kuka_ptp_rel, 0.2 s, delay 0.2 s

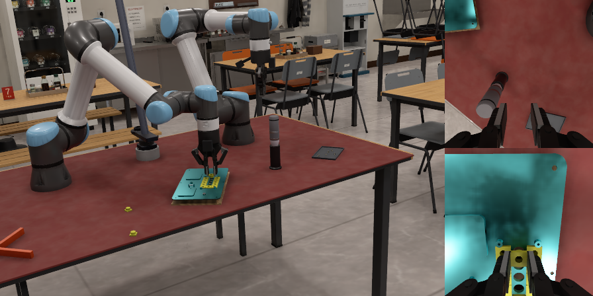R joints 38 28 100 127 90 -105, 453 61 820, -1 -1 -100, 60 80 -1, 19. L joints -11 -27 118 91 90 -143, 378 346 1055, 1 0 -100, -74 67 -1, 28. Camera 1956 -728 1427, -83 47 -30, 50 86 -6

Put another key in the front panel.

R: PTP_REL {A1 0.01, A2 0.18, A3 0.13, A4 0.31, A5 0.00, A6 0.01}
R: GRIP(12.8)
